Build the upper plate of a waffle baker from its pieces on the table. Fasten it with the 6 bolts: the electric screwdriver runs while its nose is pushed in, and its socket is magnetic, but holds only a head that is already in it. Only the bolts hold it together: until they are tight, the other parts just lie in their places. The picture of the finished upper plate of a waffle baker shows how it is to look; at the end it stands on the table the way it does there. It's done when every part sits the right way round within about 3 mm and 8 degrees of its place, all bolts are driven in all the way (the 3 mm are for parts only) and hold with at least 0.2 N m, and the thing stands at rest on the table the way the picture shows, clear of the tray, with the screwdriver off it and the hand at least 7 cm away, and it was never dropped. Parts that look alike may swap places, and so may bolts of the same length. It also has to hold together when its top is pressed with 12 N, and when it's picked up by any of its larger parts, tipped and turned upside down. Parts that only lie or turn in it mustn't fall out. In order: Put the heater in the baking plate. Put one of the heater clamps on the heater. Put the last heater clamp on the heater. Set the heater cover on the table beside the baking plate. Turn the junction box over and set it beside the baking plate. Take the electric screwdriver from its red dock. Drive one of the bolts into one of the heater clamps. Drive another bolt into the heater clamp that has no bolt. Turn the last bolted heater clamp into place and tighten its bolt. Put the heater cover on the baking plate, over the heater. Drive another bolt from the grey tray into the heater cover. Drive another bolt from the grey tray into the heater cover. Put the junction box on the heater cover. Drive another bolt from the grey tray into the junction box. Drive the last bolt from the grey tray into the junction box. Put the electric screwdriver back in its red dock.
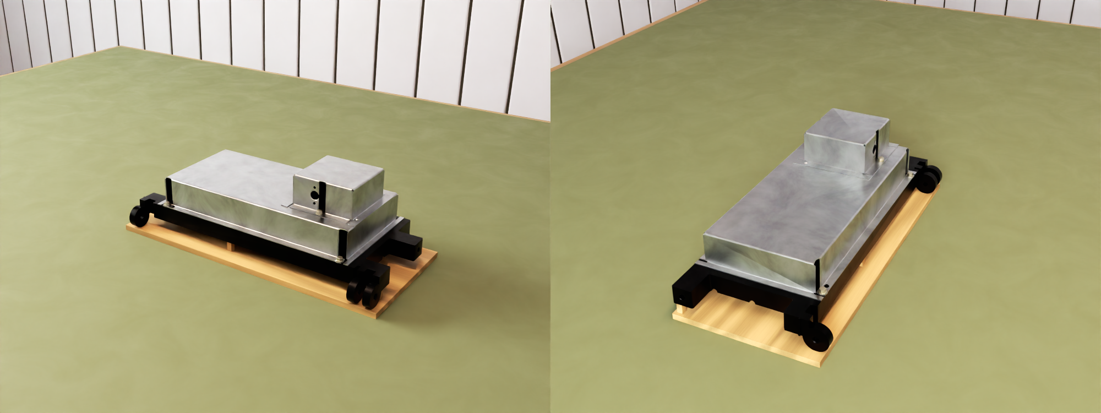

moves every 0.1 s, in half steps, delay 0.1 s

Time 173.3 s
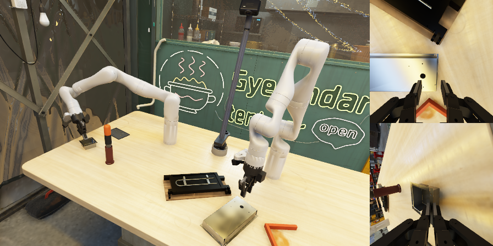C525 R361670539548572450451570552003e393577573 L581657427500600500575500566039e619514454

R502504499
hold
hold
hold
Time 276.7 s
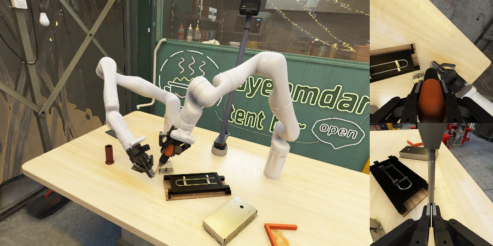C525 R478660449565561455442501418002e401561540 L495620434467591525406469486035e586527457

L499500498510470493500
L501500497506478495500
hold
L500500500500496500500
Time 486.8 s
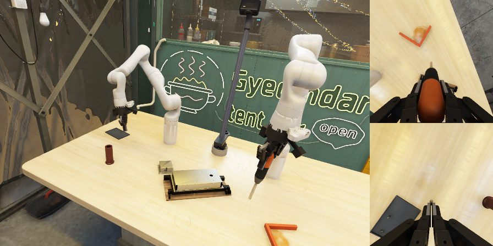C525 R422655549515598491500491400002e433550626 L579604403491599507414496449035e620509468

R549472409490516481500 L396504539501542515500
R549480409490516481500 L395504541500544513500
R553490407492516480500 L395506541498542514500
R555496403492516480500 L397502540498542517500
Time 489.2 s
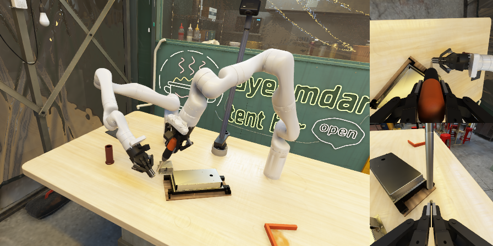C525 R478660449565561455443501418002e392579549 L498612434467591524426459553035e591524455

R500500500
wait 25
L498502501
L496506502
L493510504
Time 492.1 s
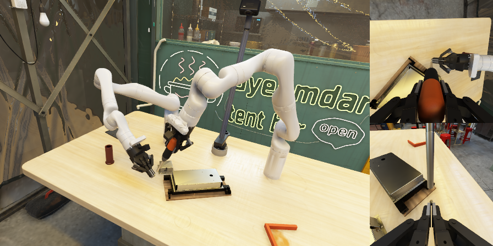C525 R478660449565561455443501418002e392579549 L498612434467591524426459553035e591524455

L493512504
L491514505
L493514504
L495512503
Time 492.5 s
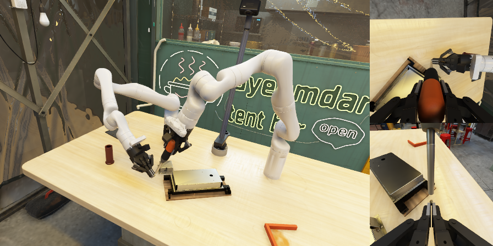C525 R478660449565561455443501418002e392579549 L496615434467591524426459553035e590525455

L496508502
R500498500 L497504504
L497502504
hold
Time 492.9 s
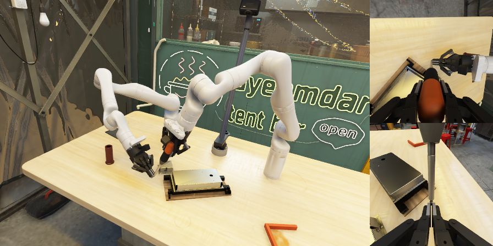C525 R478660449565561455443501418002e392579549 L495618435467591524426459553035e589526455

hold
L502498499
hold
hold
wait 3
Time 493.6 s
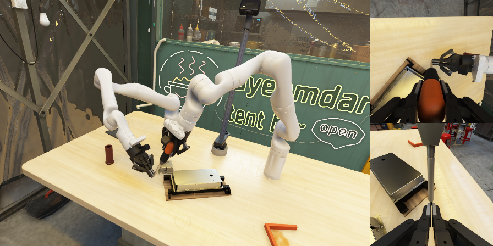C525 R478660449565561455443501418002e392578549 L495618435467591524426459553035e589526455

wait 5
L500500500
L498502501
hold
L499502503
L501500502
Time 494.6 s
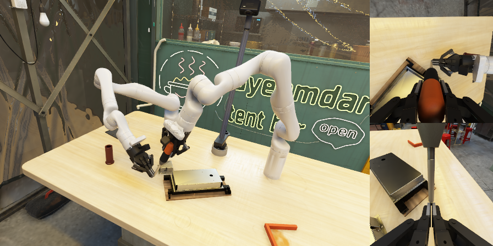C525 R478660449565561455443501418002e392578549 L495619435467591524426459553035e588526455

L501502502
L500502500
hold
hold
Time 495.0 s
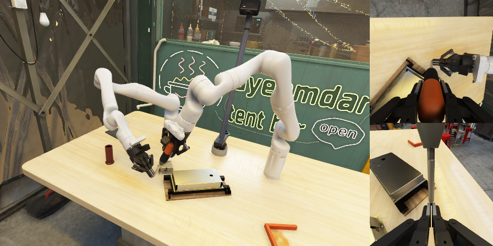C525 R478660449565561455443501418002e392578549 L495619435466591523426459553035e589526455

R500498500499500498500
hold
hold
hold
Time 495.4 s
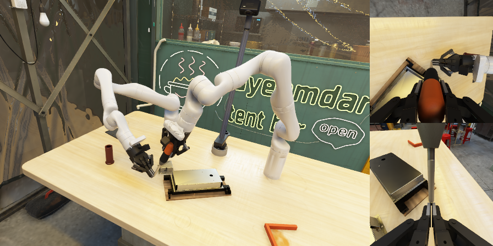C525 R478660450565561455443501418002e392579549 L495619435466591524426459553035e589526455

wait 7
L498500501502496499500
L498502501505488497500
L498500501508478494500
L499500503511468492500
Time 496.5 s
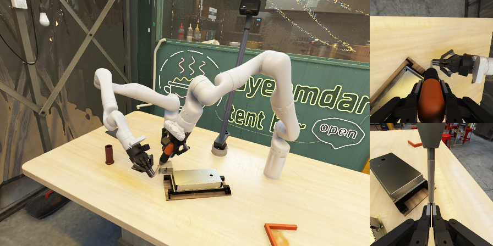C525 R478660449565561455443501418002e392579549 L495619435466591524424459550035e588526455

L501500502515460490500
L500500500519452488500
L498500501519450485500
L498500501519450485500
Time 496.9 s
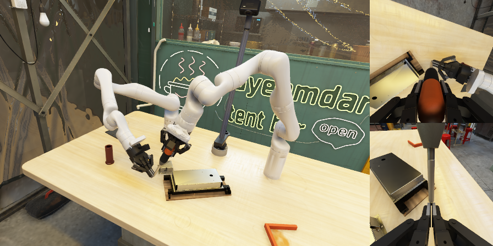C525 R478660449565561455443501418002e392579549 L495619435466591524410461521035e588526457

L498500501519450485500
L498500501519450485500
L498500501518450486500
L500498500518448486500e487502518
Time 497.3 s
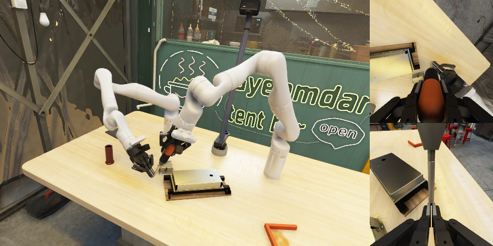C525 R478660450565561455443501418002e392579549 L495620435467591524406471482035e585526459

L500498500519448485500
L500498500519450485500
L499500498518450486500
L499500498519450488500
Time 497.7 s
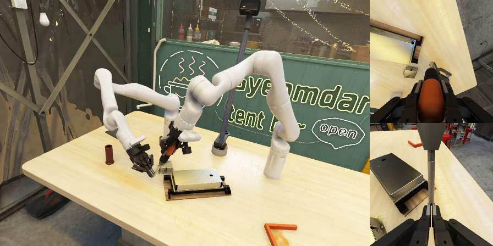C525 R478660449566561455443501418002e392579549 L496620435467591524416483449035e583527462

L501500497517456489500
L500500500515462490500
L498500501511472490500
L498500501508480494500
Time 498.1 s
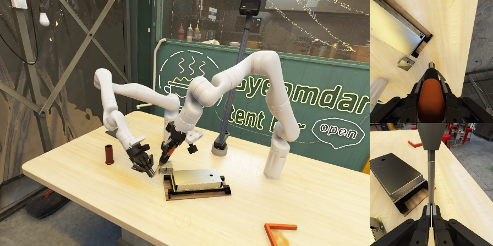C525 R478660449565561455443501418002e392579549 L496620435466591525437498422035e582527463

L500500500504490498500
hold
hold
hold
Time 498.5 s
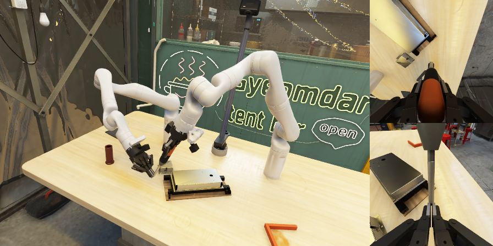C525 R478660449565561455443501418002e392579549 L496620435466591524448503415035e582527464

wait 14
R500500500500500500514
R500500500500500500506
hold
hold
hold
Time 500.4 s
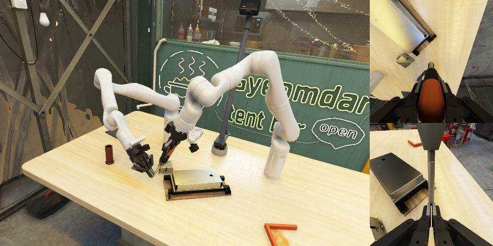C525 R478660449565561455443501418002e392579549 L496620436467591524448503415035e581527464

hold
hold
L501492497
L503488496
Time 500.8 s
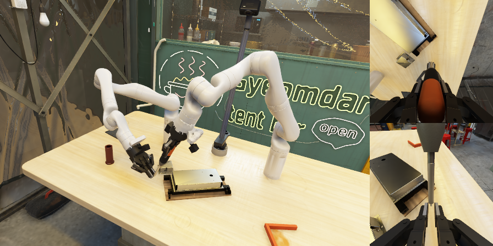C525 R478660449565561455443501418012e392579549 L496620436467591524447504415035e581527464

L506482495499500498500
R496498502 L510478493498500496500
R491494509 L520478494493502490500
R483490516 L529482496486502482500
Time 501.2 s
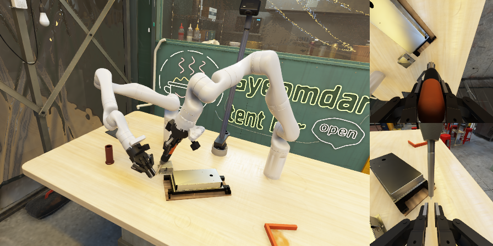C525 R478660450565561455443501418012e392579549 L498617434469592523448504415035e582527464

R474488532504500503500 L538492498479504473500
R462490549505502506500 L540502495472506465500
R455494569509502509500 L537516497473506467500
R453500583512502510500 L530528500479504473500
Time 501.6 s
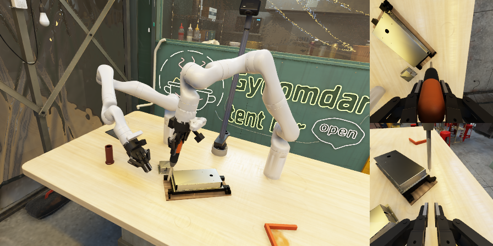C525 R473658456564563456442501418012e393575557 L505615434486598511446501416035e579527471

R452504593514502513500 L519532501486502482500
R449508597515504515500e535434572 L508532503495502491500
R450506598515504515500 L503522501
R450504598516504514500 L501516502
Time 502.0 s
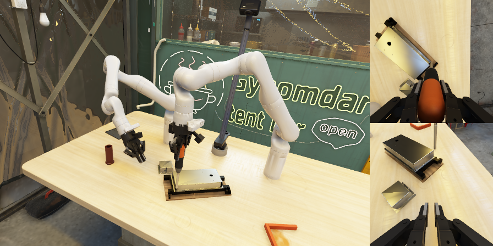C525 R461658477556574461440504420012e398564573 L509622434500600501444500417035e574530476

R447506598516504514500
R444508600516502514500 L501500502
R446508603515502515500e551454563
R448506604515504515500
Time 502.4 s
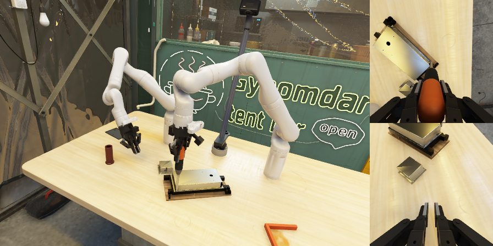C525 R450659498547582468437506423012e407553589 L509624434500600501444501417035e573530476

R449506601515504515500
R447506600515504515500
R446508599515504515500e555462541 L500498500497500499500
R444510600515504515500
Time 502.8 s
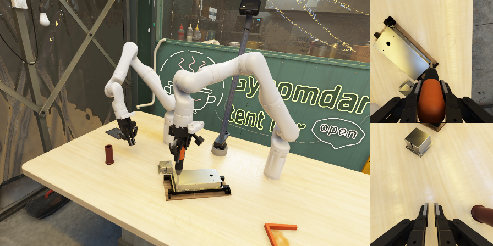C525 R439661520536590475434506426012e419545602 L509624434500600501444500417035e573530476

R446508599515504515500
R448508599516504517500
R449508597516506517500
R446508596515506515500e549474520
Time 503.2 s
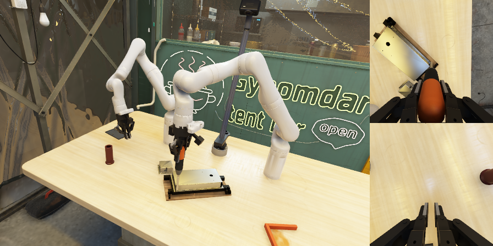C525 R428663540525595483430506428012e430539611 L509624434500600500444500417035e573530476

R446506599513504516500
R447504600513504516500
R447504600514506518500
R446506599514506518500e535486511
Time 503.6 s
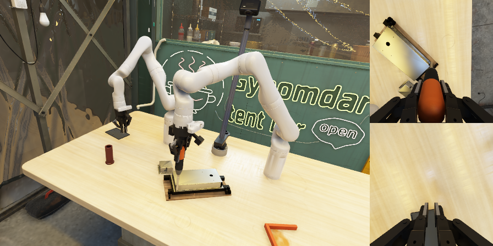C525 R416664561514599491427504432012e440535617 L509624434500600500444500417035e573530476

R447512593513504516500
R452516581512504514500
R465520563508504511500
R477522546506504508500
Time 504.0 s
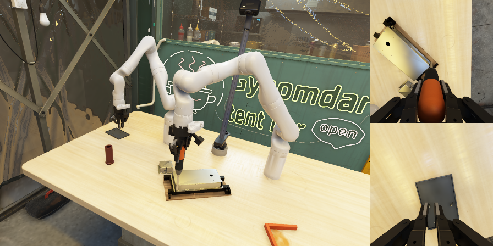C525 R406667580503600499425502434012e446534620 L509624434500600500444500417035e573530476

R486520525
R491516509
R497510499
R499506498501500502500e494494489
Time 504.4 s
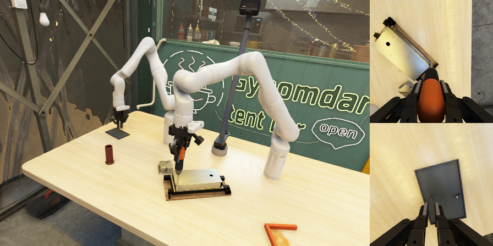C525 R403671585501600500424501435012e445536623 L509624434500600500444500417035e573530476

hold
R500498500
hold
hold
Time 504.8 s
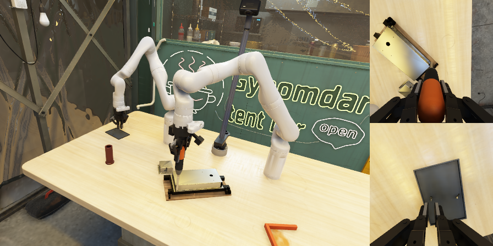C525 R403671584500600501424501435012e444536621 L509624434500600500444500417035e573530476

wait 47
R501502497 L498498501
R504504495 L499498503
R507508492 L498500505
R508512489 L499500507
R510514488 L497500508
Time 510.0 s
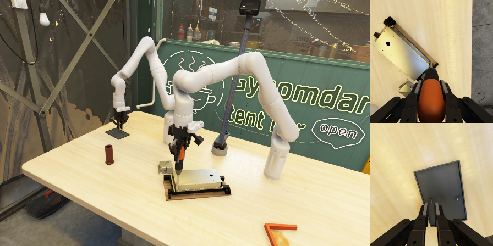C525 R404672584500600501424501435012e444536621 L509624435500600500444500417035e573530477

R509516491 L497502508
R504516495 L498502505
R503514496 L499502503
R501510497
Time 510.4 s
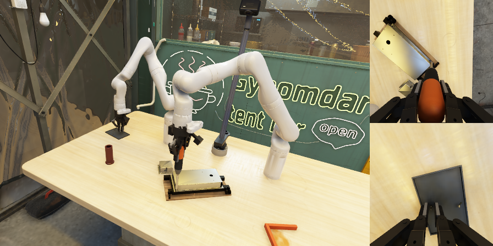C525 R406675582500600501424501435012e441537620 L508625436500600500444500417035e573530477

R500506500
R498504501
R500502500
R500502500
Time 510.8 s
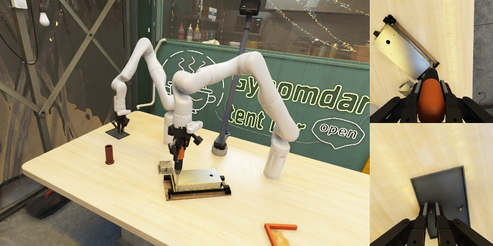C525 R406677582500600501424501435012e440538620 L508625436500600500444500417035e573530477

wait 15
L501500502
L501502502
L501504502
L500502500
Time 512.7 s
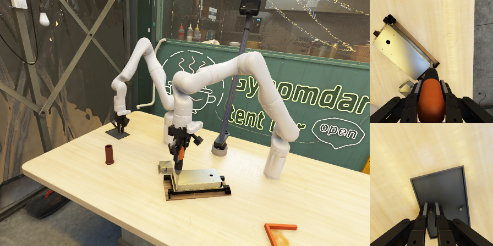C525 R406677582500600501424501435012e440538620 L508625436500600500444500417035e573530478

L500504500
L500504500
L502504499
L500502500
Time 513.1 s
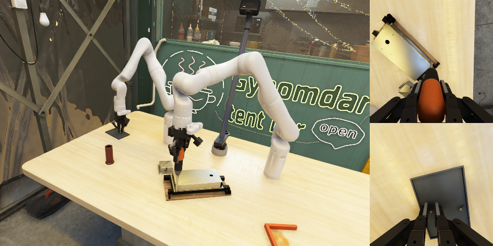C525 R406677582500600501424501435012e440538620 L508627436500600500444500417035e573531478

L500502500502500499500
L500504500
L501506502
L501508502
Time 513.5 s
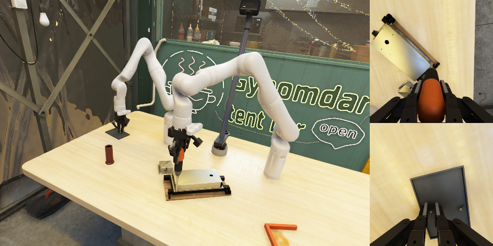C525 R406677582500600501424501435012e440538620 L508627436500600500444500417035e572531477

hold
R500500500 L500498500500500500500
hold
hold
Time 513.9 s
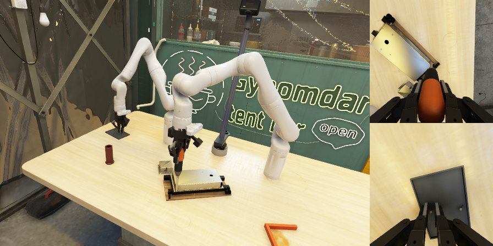C525 R406677582500600501424501435012e440538620 L508627436500600500444500417035e572531477

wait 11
L501504502
L503508501
L504512503
L503512501502500499500
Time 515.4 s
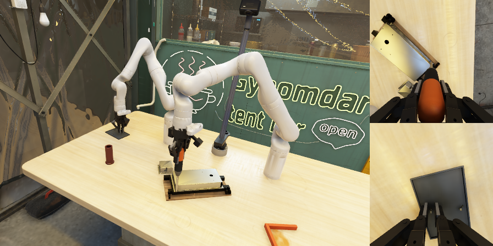C525 R406677582500600501424501435012e440538620 L508627436500600500444499417035e573530478

L503514501
L504516503
L504516503
L502516504
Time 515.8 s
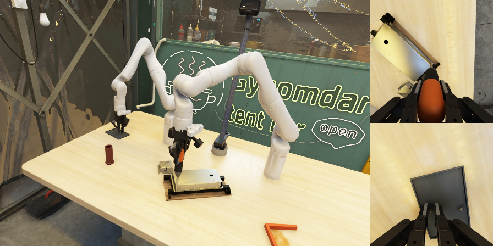C525 R406677582500600501424501435012e440538620 L509628436499600500444500417035e573530478

L504518503
hold
L504518503
hold
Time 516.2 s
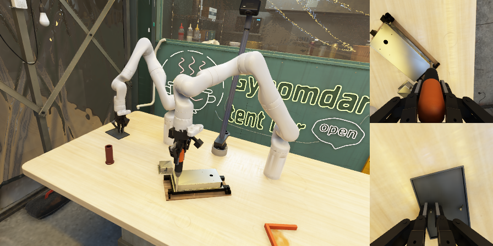C525 R406677582500600501424501435012e440538620 L509628436499600500444499417035e573530478

L504520503
hold
hold
L504520503
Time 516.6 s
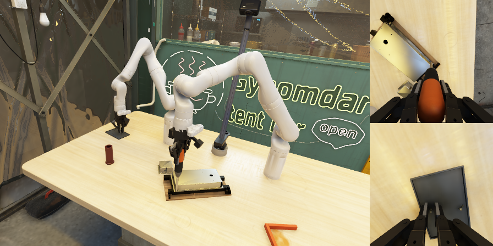C525 R406677582500600501424501435012e440538620 L509628436499600500444499417035e573530478

hold
L504520503
L504522503
hold
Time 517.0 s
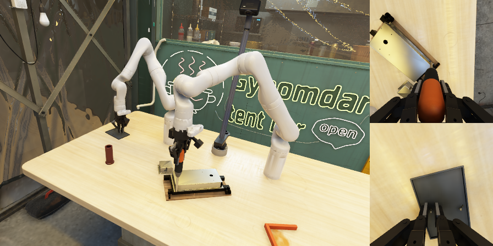C525 R406677582500600501424501435012e440538620 L509628436499600500444499417035e573530478

hold
hold
hold
hold
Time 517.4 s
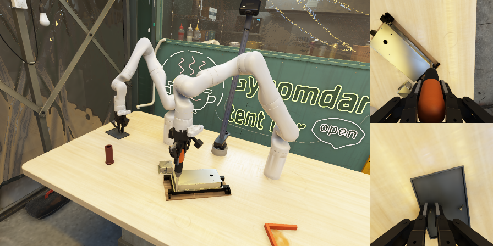C525 R406677582500600501424501435012e440538620 L509629436499600500444499417035e573530478

hold
hold
hold
hold
